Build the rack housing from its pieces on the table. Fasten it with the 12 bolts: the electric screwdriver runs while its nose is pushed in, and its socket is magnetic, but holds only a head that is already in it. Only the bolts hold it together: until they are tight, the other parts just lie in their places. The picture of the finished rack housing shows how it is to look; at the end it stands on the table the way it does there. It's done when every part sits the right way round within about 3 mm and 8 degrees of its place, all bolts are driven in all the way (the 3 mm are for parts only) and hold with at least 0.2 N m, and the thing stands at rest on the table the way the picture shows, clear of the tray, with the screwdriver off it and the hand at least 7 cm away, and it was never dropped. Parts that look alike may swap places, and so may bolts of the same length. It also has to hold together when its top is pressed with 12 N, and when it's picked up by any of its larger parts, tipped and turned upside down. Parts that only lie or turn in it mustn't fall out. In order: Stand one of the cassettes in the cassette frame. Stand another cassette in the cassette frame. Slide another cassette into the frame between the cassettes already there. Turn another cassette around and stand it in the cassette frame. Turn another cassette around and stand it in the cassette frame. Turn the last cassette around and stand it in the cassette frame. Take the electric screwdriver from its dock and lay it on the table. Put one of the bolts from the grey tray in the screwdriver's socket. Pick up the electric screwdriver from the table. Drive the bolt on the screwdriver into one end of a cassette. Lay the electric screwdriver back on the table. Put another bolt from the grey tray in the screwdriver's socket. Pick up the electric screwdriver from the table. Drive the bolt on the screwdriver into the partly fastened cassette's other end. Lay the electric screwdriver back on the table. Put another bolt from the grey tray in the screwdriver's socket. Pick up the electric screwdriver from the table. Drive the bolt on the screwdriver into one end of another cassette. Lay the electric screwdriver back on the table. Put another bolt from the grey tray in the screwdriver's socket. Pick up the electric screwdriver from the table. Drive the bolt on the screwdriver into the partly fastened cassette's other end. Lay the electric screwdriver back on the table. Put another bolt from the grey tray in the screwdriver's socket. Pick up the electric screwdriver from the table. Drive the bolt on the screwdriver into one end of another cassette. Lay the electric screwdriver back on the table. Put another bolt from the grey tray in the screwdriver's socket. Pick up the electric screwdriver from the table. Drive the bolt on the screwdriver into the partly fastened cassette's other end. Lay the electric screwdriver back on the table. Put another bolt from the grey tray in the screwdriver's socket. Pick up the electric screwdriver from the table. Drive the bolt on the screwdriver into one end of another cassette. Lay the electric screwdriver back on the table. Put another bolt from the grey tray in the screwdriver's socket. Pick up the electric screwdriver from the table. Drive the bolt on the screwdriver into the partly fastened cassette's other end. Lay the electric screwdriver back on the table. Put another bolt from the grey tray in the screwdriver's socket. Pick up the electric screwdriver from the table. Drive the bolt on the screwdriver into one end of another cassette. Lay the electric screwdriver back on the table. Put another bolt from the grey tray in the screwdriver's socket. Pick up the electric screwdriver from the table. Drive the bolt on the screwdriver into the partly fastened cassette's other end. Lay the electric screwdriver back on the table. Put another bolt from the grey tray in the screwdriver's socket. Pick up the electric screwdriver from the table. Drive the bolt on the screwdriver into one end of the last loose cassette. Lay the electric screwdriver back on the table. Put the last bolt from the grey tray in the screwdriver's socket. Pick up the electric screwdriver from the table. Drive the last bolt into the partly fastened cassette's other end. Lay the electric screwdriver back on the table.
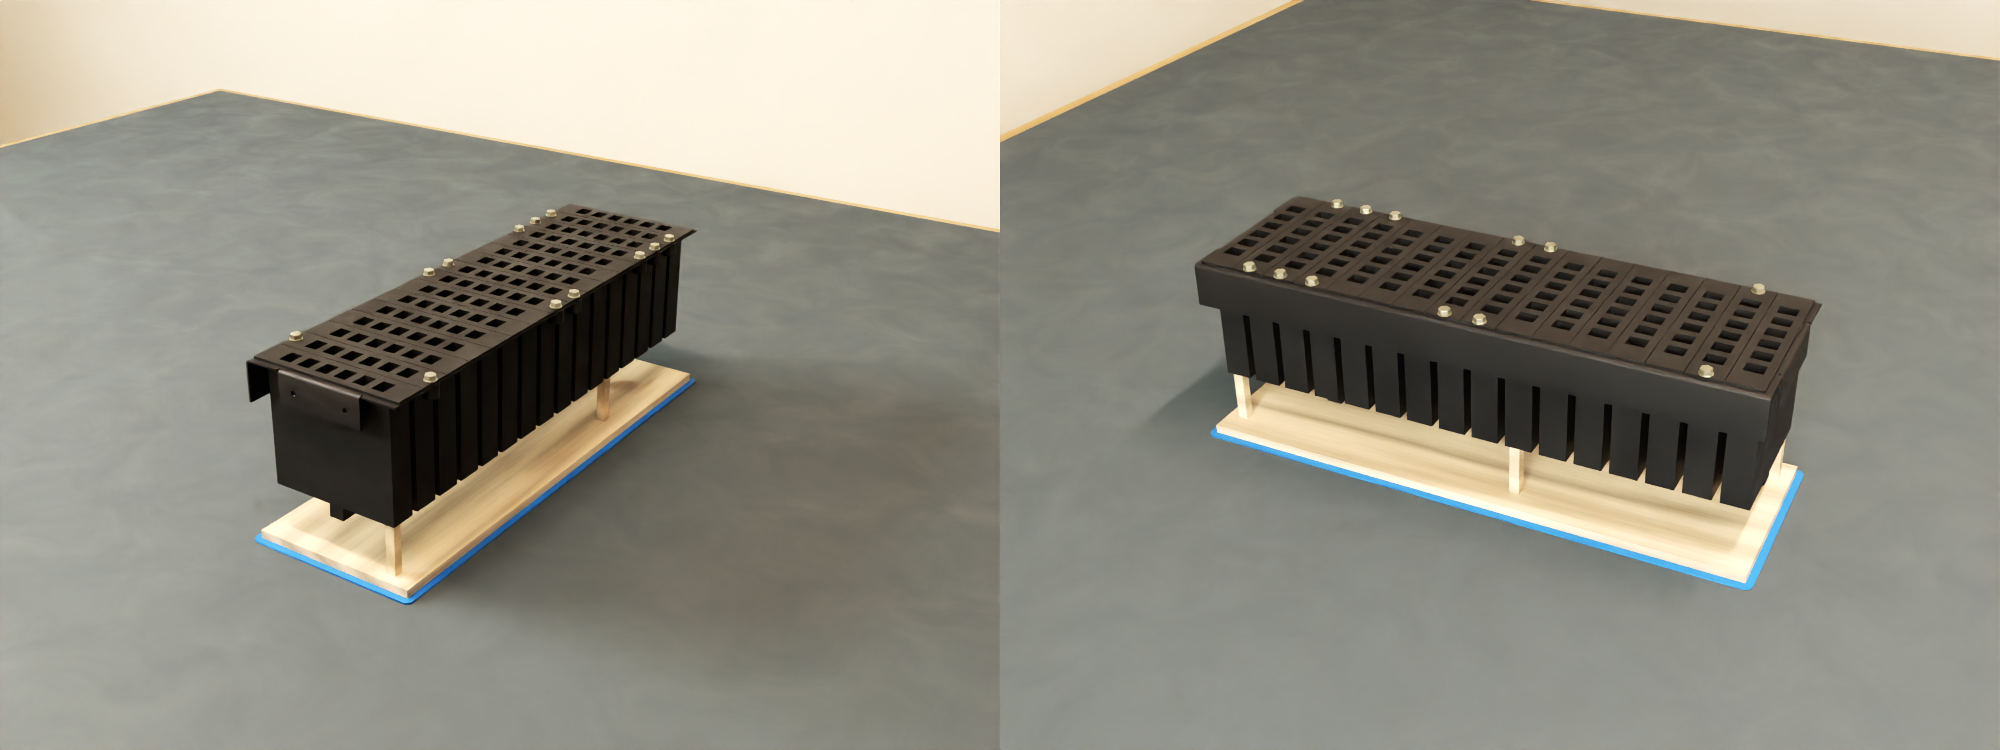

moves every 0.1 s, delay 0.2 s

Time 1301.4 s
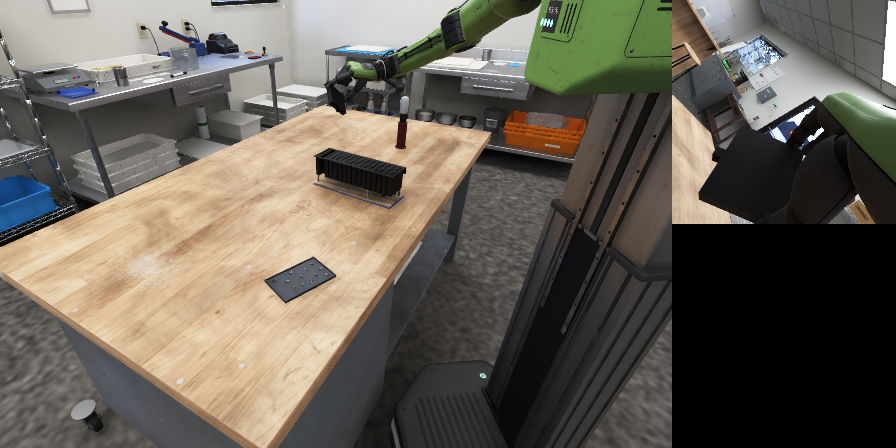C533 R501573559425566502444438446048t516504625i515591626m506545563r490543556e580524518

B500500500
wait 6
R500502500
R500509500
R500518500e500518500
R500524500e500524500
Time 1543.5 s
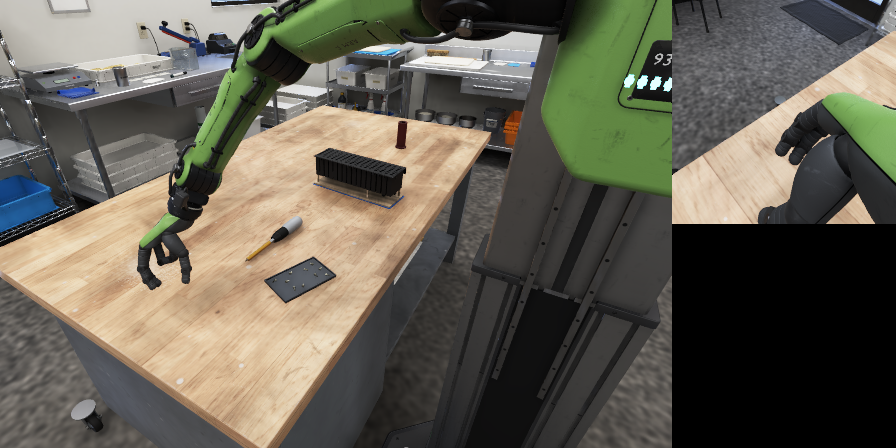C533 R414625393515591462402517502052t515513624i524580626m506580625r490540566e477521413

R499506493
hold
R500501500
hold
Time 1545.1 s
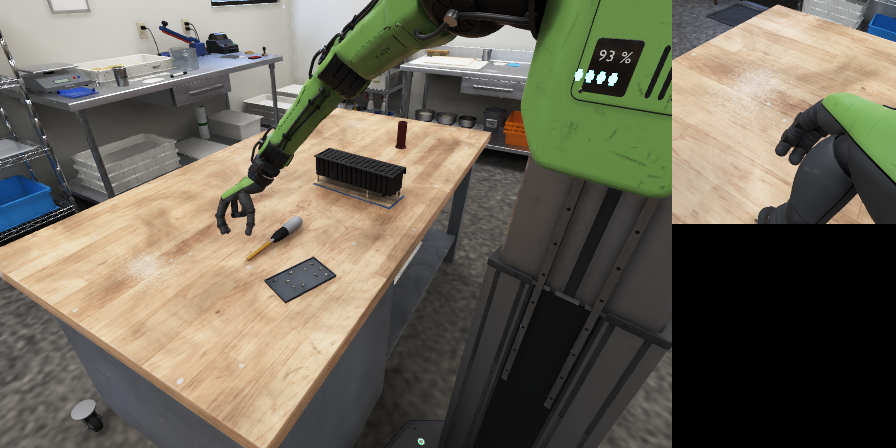C533 R439629452496590458407512536052t515513624i524580626m506580625r490540566e504532435

R499500498 B500500433
R493499492500499500500 B500500441
R488499487501498500500 B500500451
R483498483501496500500 B500500463
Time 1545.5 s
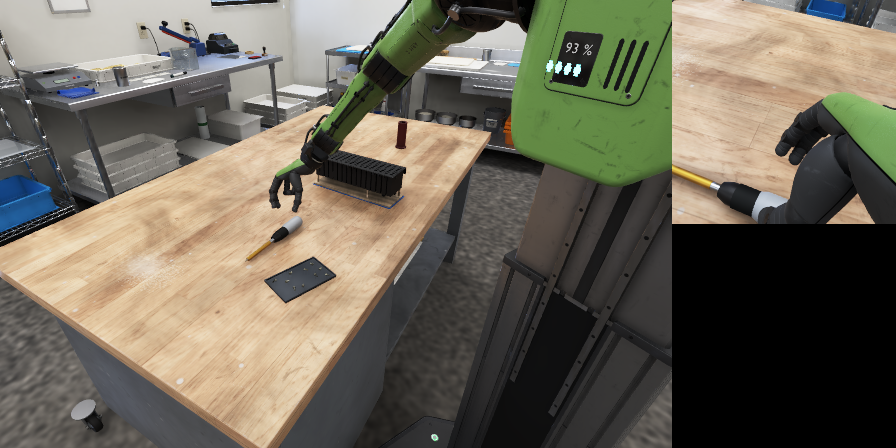C533 R466630480486590460418512555052t515513624i524580626m506580625r490540566e526533449

R479497479501495500500 B500500476
R476496476501495501500 B500500490
R476495475501495501500
R481495478501496501500
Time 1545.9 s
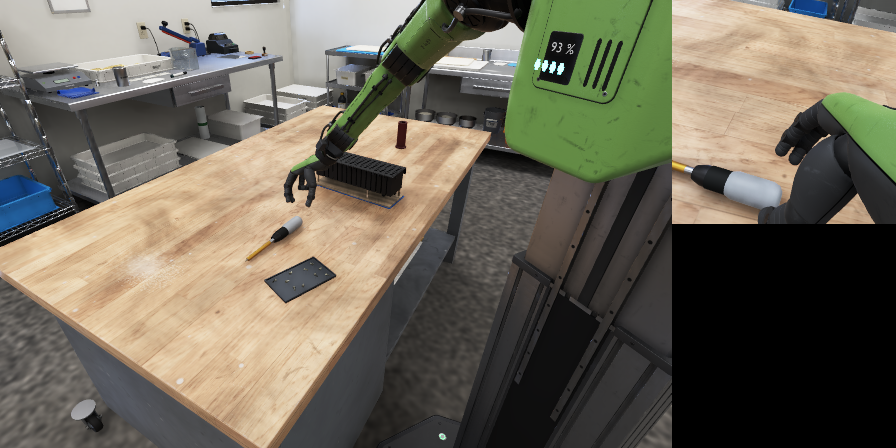C533 R472629483484591461420511559052t515513624i524580626m506580625r490540566e536530455

R489497486
R496498494500499501500
R499499498
hold
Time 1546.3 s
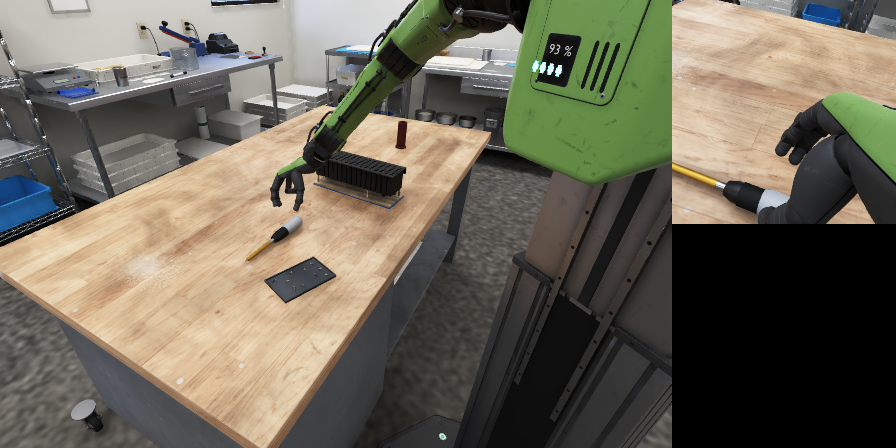C533 R464627475485591462417510555052t515513624i524580626m506580625r490540566e534528456

hold
hold
hold
hold
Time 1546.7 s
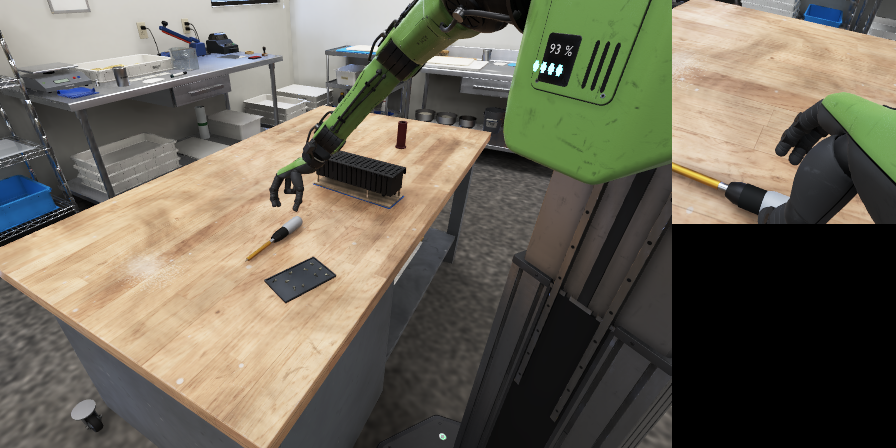C533 R464627475485591461417509554052t515513624i524580626m506580625r490540566e534528456

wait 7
R500500500
R500504500
R500511499e500511500
R500516500e499516500
R499514500
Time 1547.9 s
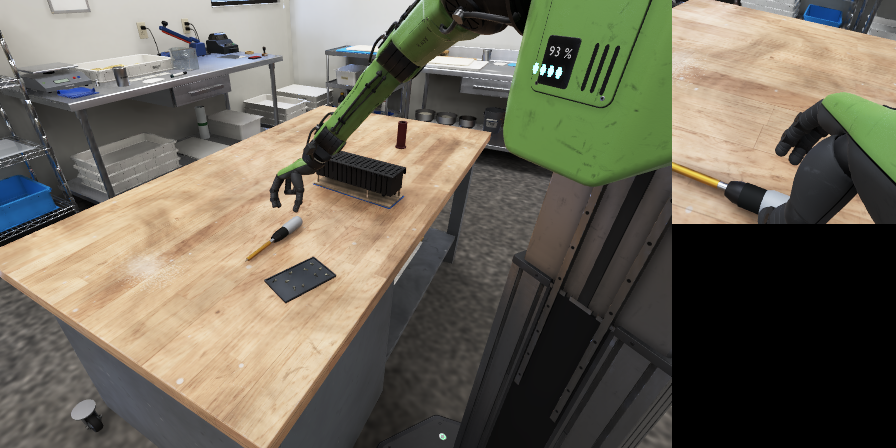C533 R464629475485591461417509555052t515513624i524580626m506580625r490540566e534529456

R499507500
hold
hold
hold
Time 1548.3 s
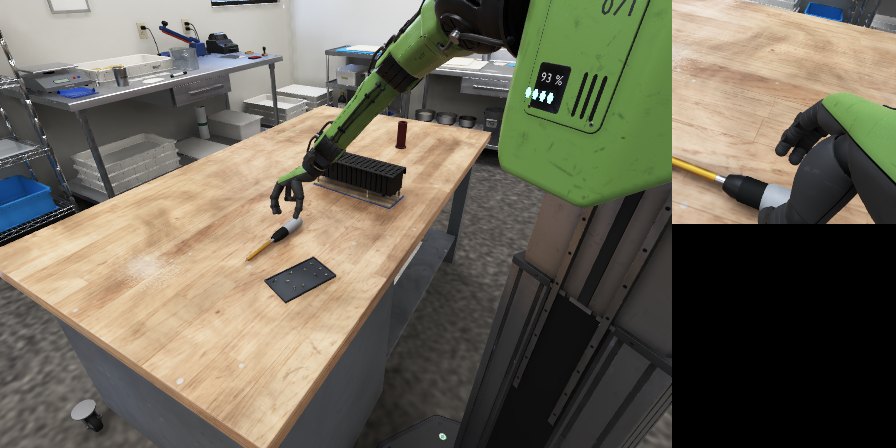C533 R464633475485591461417509555052t515513624i524580626m506580625r490540566e534534456

hold
hold
R500501500
R502504502501500501500
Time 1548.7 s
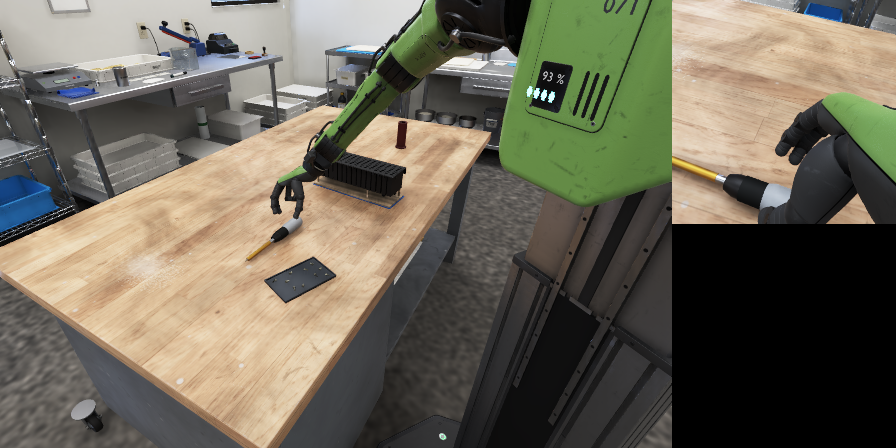C533 R464633475484591461417509555052t515513624i524580626m506580625r490540566e534534456

R504509503501500502500
R503508502
hold
hold
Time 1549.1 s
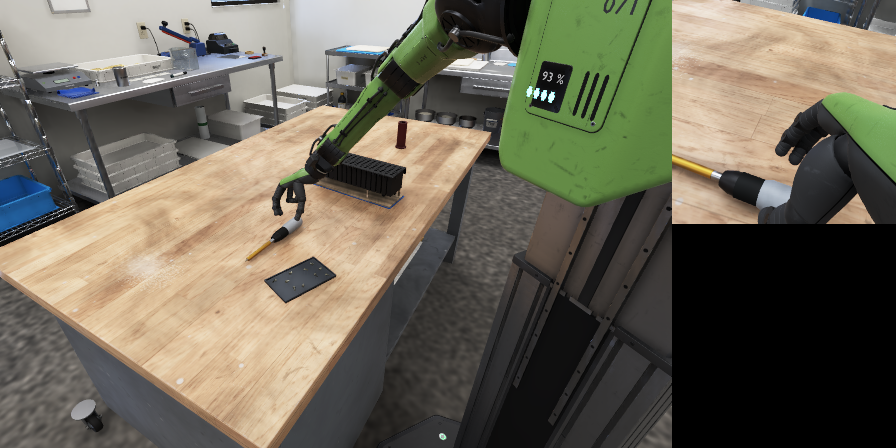C533 R465636476483591462417507555052t515513624i524580626m506580625r490540566e535537455

hold
hold
hold
hold
hold
